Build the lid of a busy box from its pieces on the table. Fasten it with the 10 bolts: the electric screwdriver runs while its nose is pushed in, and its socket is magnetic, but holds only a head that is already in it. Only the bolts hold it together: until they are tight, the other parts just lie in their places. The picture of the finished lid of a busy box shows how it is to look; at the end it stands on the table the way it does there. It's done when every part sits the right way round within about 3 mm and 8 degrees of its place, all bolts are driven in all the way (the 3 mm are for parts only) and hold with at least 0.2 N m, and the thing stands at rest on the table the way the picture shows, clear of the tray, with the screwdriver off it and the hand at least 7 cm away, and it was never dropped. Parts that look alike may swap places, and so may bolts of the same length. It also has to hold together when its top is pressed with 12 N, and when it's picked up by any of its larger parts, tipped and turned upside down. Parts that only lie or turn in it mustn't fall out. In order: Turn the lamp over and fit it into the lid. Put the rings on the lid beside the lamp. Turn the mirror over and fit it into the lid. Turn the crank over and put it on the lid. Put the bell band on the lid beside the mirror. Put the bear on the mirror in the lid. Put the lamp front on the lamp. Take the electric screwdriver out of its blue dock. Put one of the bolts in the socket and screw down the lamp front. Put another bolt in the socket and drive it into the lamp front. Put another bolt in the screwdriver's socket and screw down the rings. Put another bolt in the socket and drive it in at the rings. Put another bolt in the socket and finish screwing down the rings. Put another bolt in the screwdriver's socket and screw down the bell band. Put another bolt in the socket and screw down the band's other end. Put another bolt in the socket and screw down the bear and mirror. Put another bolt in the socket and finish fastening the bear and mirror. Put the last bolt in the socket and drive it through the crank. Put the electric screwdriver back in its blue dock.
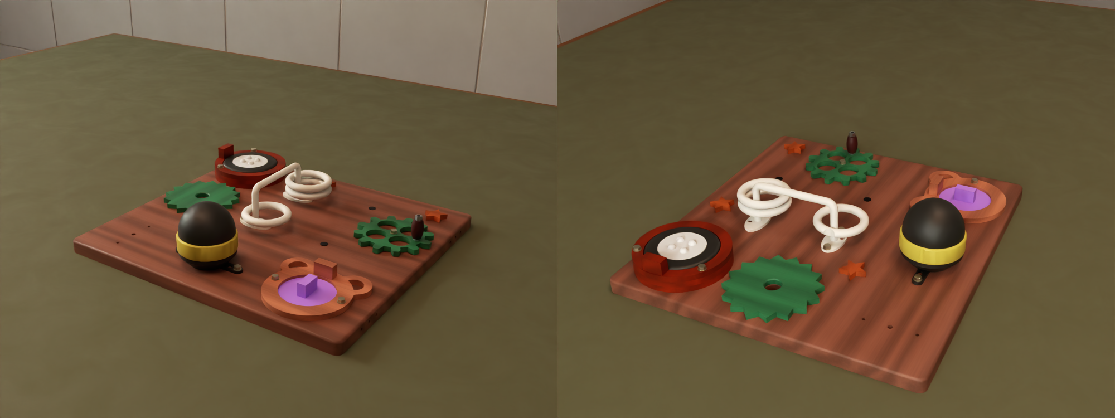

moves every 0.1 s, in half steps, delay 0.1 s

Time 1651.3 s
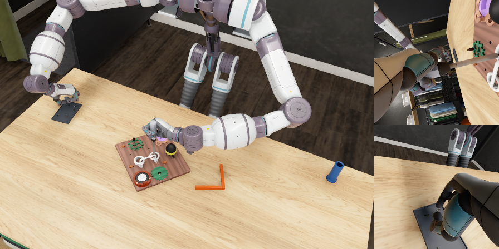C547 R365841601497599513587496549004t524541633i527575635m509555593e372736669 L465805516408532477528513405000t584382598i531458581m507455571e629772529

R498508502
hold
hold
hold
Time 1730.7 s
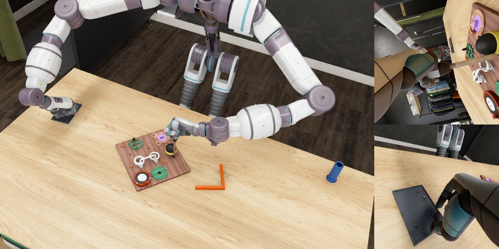C547 R366843581499599516592494538003t524541633i527575635m508554593e374738649 L490804512417533454552514416000t584382598i531458581m507456571e655766542

R491522516 L500514498504500500500
R494522512502498500500 L498518500
R498518506 L500516500
R502516500 L502514502
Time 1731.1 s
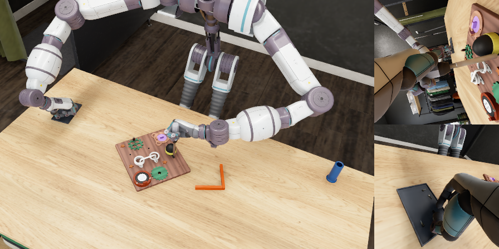C547 R365847584499599517592494539003t524541633i527575635m508554593e374740648 L490807512417534455552516416000t584382598i531458581m507456571e654769543

R502512500 L502510500
R500508500
R500506502
hold
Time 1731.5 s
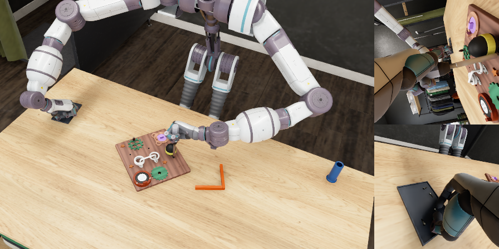C547 R365849584499599517592494539003t524542633i527575635m508554593e375741648 L490809512417533455552516416000t584382598i531458581m507456571e654769544

Rt500499501 L500500500
hold
L500500500
hold
L500500502
Rt500499502
L500500500
